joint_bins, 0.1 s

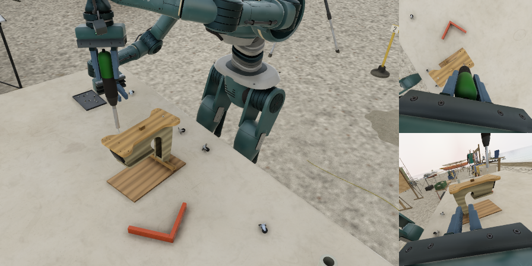R joints 25 27 -26 78 -65 74 -86, 478 -79 181, 0 99 -14, 100 0 0, 15. L joints 104 14 -88 52 89 -103 91, 602 144 398, 7 12 -99, 82 -58 -1, 34. Torso joints 449. Base. Camera 902 918 800, -49 -64 -60, -79 61 0

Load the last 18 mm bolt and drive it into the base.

128 128 128 128 128 128 128 35 127 128 128 128 127 129 127 0 128 128 128 128
